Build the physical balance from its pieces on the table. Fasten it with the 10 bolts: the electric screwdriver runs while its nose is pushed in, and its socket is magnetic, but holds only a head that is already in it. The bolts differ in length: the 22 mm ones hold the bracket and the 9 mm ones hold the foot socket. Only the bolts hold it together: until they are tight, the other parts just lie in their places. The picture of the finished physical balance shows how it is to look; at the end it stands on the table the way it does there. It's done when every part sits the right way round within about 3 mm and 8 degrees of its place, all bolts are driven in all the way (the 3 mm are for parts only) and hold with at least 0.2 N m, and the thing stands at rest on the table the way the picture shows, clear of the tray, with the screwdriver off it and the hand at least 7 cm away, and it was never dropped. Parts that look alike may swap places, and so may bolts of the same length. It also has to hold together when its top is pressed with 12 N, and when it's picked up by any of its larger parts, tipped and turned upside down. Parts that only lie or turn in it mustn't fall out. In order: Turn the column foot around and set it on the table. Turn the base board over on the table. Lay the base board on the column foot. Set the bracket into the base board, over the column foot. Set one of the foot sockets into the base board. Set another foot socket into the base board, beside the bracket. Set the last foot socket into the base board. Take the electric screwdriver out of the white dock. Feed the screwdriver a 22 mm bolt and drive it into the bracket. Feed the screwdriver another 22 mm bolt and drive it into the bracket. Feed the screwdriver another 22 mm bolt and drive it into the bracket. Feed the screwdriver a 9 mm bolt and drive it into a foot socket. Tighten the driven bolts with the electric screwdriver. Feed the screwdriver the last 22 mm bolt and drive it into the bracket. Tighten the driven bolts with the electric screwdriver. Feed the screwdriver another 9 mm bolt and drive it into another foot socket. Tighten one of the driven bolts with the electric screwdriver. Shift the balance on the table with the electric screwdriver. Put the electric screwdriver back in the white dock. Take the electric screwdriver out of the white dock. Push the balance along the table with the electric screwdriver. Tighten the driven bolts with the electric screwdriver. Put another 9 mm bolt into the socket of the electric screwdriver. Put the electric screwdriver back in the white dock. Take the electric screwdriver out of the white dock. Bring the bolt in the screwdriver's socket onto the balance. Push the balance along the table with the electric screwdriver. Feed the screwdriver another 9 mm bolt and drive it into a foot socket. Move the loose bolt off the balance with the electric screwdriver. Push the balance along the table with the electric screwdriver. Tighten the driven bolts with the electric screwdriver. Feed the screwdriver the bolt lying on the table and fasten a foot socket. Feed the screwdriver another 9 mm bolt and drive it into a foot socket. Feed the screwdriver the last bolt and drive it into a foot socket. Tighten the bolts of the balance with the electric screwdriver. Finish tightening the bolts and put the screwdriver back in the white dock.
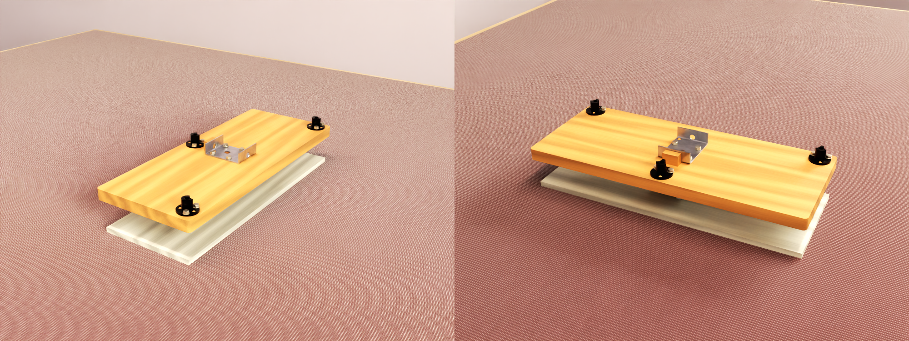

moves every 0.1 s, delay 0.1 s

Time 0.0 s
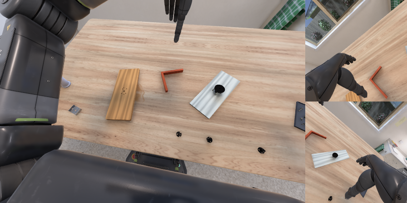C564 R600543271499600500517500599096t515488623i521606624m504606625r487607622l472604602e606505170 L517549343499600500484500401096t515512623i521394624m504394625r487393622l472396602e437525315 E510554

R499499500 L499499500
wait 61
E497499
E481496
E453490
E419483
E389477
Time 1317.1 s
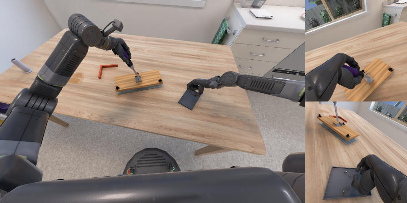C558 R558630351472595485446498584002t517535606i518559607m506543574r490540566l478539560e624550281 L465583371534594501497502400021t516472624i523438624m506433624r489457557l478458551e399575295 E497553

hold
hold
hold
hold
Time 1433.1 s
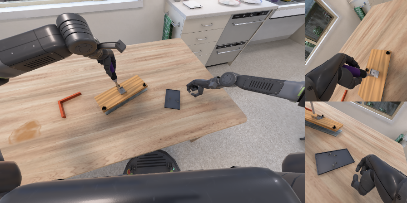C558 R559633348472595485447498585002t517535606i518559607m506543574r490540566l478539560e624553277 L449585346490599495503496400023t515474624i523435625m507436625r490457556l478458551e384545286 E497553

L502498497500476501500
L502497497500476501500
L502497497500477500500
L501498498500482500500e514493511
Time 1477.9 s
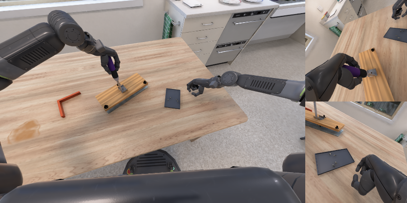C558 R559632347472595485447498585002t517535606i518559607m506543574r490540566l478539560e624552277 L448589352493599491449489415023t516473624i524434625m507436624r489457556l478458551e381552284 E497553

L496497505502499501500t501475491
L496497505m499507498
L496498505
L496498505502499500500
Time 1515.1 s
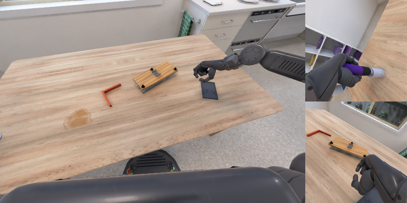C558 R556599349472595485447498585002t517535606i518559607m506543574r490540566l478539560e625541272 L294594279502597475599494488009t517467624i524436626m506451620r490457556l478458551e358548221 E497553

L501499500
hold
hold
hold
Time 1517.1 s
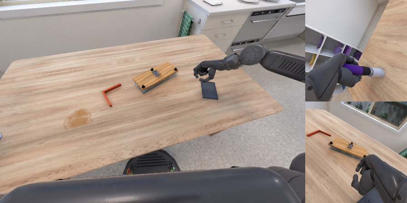C558 R556599349472595485447498584002t517535606i518559607m506543574r490540566l478539560e625541272 L295594279502597475599495489008t516467624i524436626m506451620r490457556l478458551e358548220 E497553

L499499503
L498499502
L498499501
L500499500
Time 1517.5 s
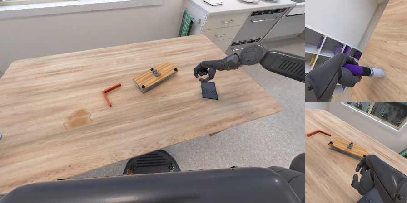C558 R556599349472595485447498585002t517535606i518559607m506543574r490540566l478539560e625541272 L294594279502597474599495488008t516467624i524437626m506451620r490457556l478458551e358548221 E497553

L502499499
hold
hold
hold
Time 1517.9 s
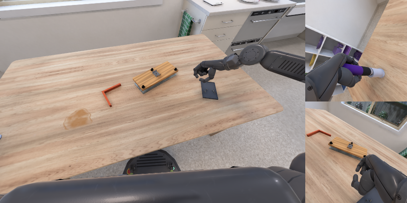C558 R560600349472595485447498585002t517535606i518559607m506543574r490540566l478539560e629542272 L298595279502597475599495488008t516467624i524436626m506451620r490457556l478458551e362549220 E497553

hold
hold
hold
hold
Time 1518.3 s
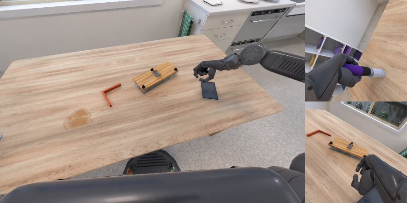C558 R560600349472595485447498585002t517535606i518559607m506543574r490540566l478539560e629542272 L298595279502597475599495488008t516467624i524437626m506451620r490457556l478458551e362549220 E497553

hold
hold
hold
hold
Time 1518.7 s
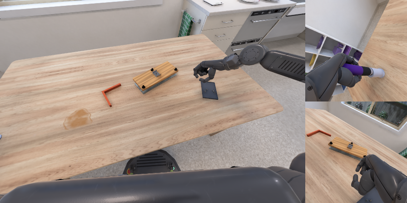C558 R560600349472595485447498585002t517535606i518559607m506543574r490540566l478539560e629542272 L298595279502597475599495488008t516467624i524437626m506451620r490457556l478458551e362549220 E497553

hold
hold
hold
hold
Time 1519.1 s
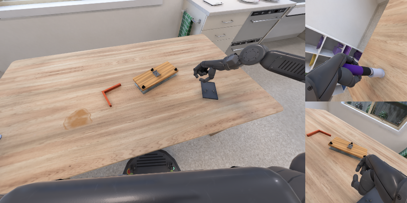C558 R560600349472595485447498585002t517535606i518559607m506543574r490540566l478539560e629542272 L298595279502597475599495488008t516467624i524437626m506451620r490457556l478458551e362549220 E497553

hold
hold
hold
hold
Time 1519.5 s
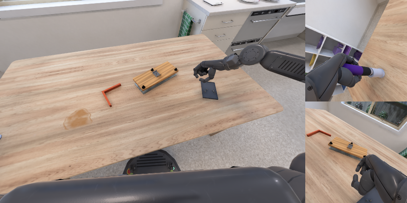C558 R560600349472595485447498585002t517535606i518559607m506543574r490540566l478539560e629542272 L298595279502597475599495488008t516467624i524437626m506451620r490457556l478458551e362549220 E497553

hold
hold
hold
hold
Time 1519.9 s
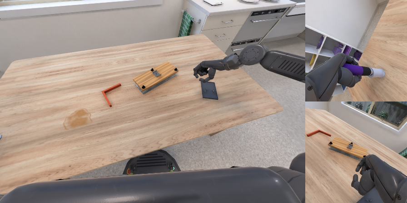C558 R560600349472595485447498585002t517535606i518559607m506543574r490540566l478539560e629542272 L298595279502597475599495488008t516467624i524437626m506451620r490457556l478458551e362549220 E497553

hold
hold
hold
hold
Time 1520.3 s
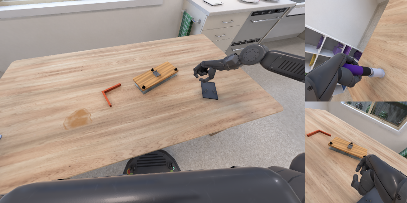C558 R560600349472595485447498585002t517535606i518559607m506543574r490540566l478539560e629542272 L298595279502597475599495488008t516467624i524437626m506451620r490457556l478458551e362549220 E497553

hold
hold
hold
hold
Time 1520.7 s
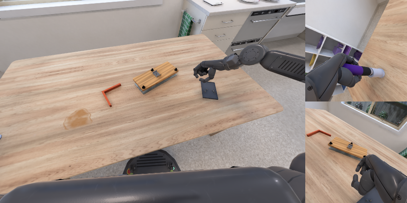C558 R560600349472595485447498585002t517535606i518559607m506543574r490540566l478539560e629542272 L298595279502597475599495488008t516467624i524437626m506451620r490457556l478458551e362549220 E497553

hold
hold
hold
hold
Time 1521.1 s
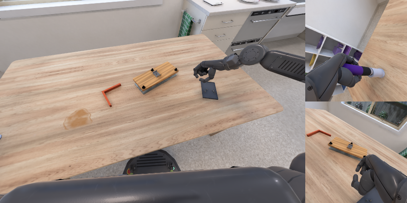C558 R560600349472595485447498585002t517535606i518559607m506543574r490540566l478539560e629542272 L298595279502597475599495488008t516467624i524437626m506451620r490457556l478458551e362549220 E497553

hold
hold
hold
hold
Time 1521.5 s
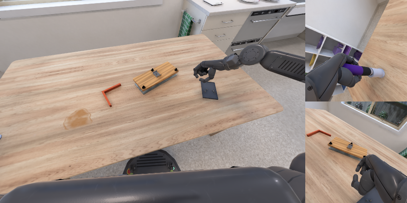C558 R560600349472595485447498585002t517535606i518559607m506543574r490540566l478539560e629542272 L298595279502597475599495488008t516467624i524437626m506451620r490457556l478458551e362549220 E497553

hold
hold
hold
hold
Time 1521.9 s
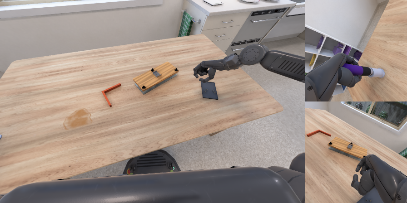C558 R560600349472595485447498585002t517535606i518559607m506543574r490540566l478539560e629542272 L298595279502597475599495488008t516467624i524437626m506451620r490457556l478458551e362549220 E497553

L501498501
L501497501
L501496501
L501495501
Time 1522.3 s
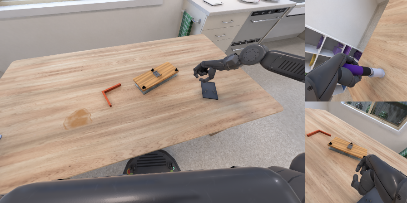C558 R560600349472595485447498585002t517535606i518559607m506543574r490540566l478539560e629542272 L298595279502597474599494488008t516467624i524437626m506451620r490457556l478458551e362549220 E497553

L500495499
L500496498
L500498497
L500499498
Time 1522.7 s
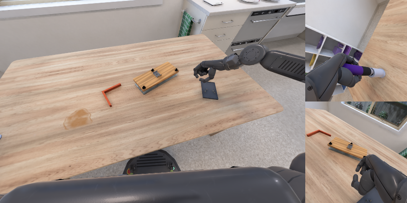C558 R560600349472595485447498585002t517535606i518559607m506543574r490540566l478539560e629542272 L297595279503597475599494488008t516467624i524437626m506451620r490457556l478458551e362549220 E497553

L500500499
hold
L501499500
hold
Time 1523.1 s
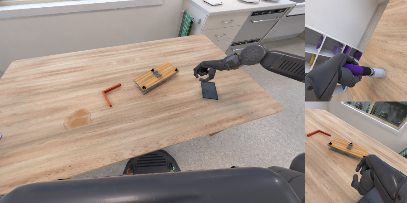C558 R560600349472595485447498585002t517535606i518559607m506543574r490540566l478539560e629542272 L297595278503597475599494488008t517467624i524437626m506451620r490457556l478458551e362549220 E497553

hold
hold
hold
hold
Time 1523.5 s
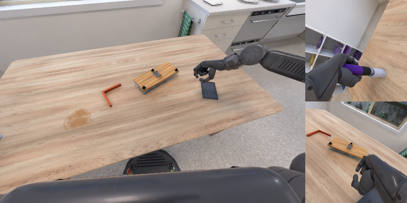C558 R560600349472595485447498585002t517535606i518559607m506543574r490540566l478539560e629542272 L297595278503597475599494488008t517467624i524437626m506451620r490457556l478458551e362549220 E497553

hold
hold
hold
hold
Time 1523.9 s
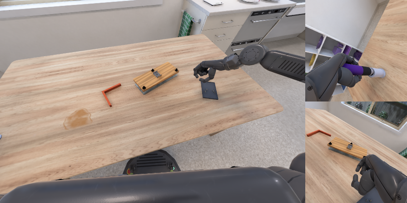C558 R560600349472595485447498585002t517535606i518559607m506543574r490540566l478539560e629542272 L297595278503597475599494488008t517467624i524437626m506451620r490457556l478458551e362549220 E497553

hold
hold
hold
L501499500
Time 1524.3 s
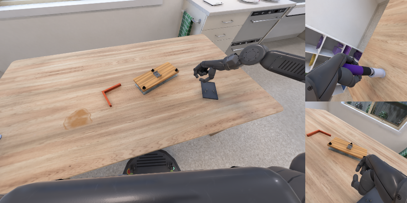C558 R560600349472595485447498585002t517535606i518559607m506543574r490540566l478539560e629542272 L297595278503597475599494488008t517467624i524437626m506451620r490457556l478458551e362549220 E497553

L501500500
L501501499t504479493
L501498500
hold
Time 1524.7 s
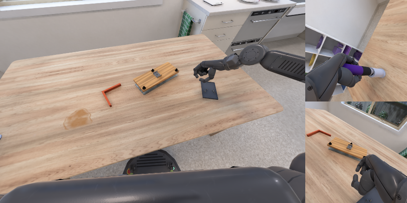C558 R556599349472595485447498585002t517535606i518559607m506543574r490540566l478539560e625541272 L293594278502597475599495488008t517467624i524437626m506451620r490457556l478458551e358548220 E497553

hold
hold
hold
hold
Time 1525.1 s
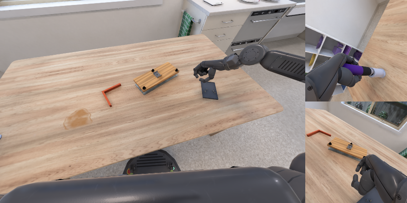C558 R560600349472595485447498585002t517535606i518559607m506543574r490540566l478539560e629542272 L297595278503597475599494488008t517467624i524437626m506451620r490457556l478458551e362549220 E497553

hold
hold
hold
hold
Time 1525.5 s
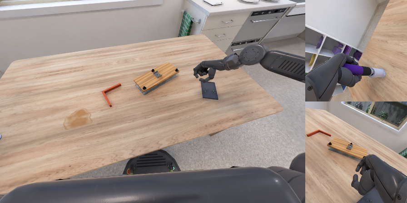C558 R560600349472595485447498585002t517535606i518559607m506543574r490540566l478539560e629542272 L297595278503597475599494488008t517467624i524437626m506451620r490457556l478458551e362549220 E497553

hold
hold
hold
hold
